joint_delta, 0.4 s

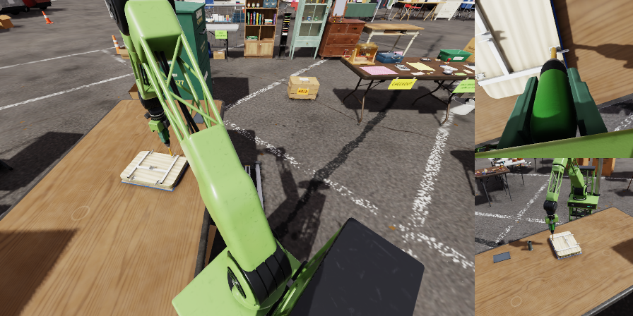R joints 9 38 107 1 35 -43, 818 -113 172, 0 0 -100, 56 -83 0, 33. Torso joints 626. Base. Camera -1 138 790, 51 -49 -71, -70 -72 0

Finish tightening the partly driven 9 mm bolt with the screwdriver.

R497500508500492502468
